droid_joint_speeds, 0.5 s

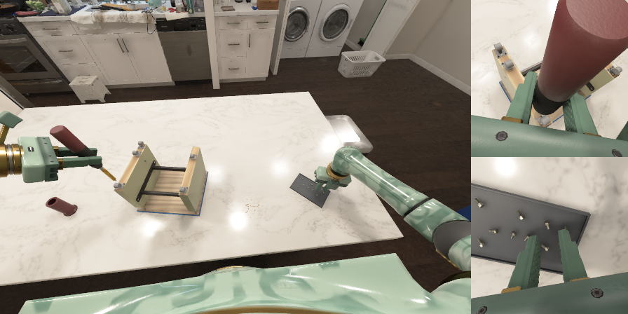R joints 19 47 -31 84 77 -94 63, 404 -403 37, 1 0 -100, -31 -95 0, 22. L joints -8 68 13 114 122 -67 -24, 431 341 324, 48 -63 -61, -80 -61 0, 29. Torso joints 410. Base. Camera 117 -8 680, 60 -6 -79, -11 -99 0

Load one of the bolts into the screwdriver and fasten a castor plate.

[0.00, 0.00, 0.00, 0.00, 0.00, 0.00, 0.00, 0.80, -0.02, -0.02, 0.00, 0.01, -0.02, 0.01, -0.01, 1.00, 0.000, 0.000, 0.000, 0.000]
